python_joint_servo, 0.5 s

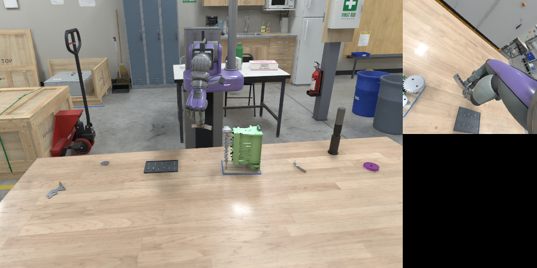R joints 8 93 63 -4 -61 6, 680 -91 232, -9 0 -100, 97 -24 -8, 5, tips 15 37 122, 24 57 122, 7 56 124, -8 29 64, -17 31 57. Torso joints 679. Base. Camera 1706 -183 659, -91 8 -42, 10 100 -1
arm.servo_j([0.146, 1.614, 0.063, -0.078, -1.063, 0.108])
arm.gripper.move(0.005)
arm.move_thumb(0.015, 0.037, 0.122)
arm.move_index(0.024, 0.057, 0.122)
arm.move_middle(0.007, 0.056, 0.124)
arm.move_ring(-0.008, 0.029, 0.064)
arm.move_little(-0.017, 0.031, 0.057)
torso.move(0.679)
base.move(0.000, 0.000, 0.000)

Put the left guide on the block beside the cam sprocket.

arm.servo_j([0.020, 1.639, 0.040, 0.058, -1.029, -0.115])
arm.gripper.move(0.000)
arm.move_thumb(0.016, 0.048, 0.118)
arm.move_index(0.023, 0.054, 0.121)
arm.move_middle(0.006, 0.048, 0.120)
arm.move_ring(-0.008, 0.029, 0.063)
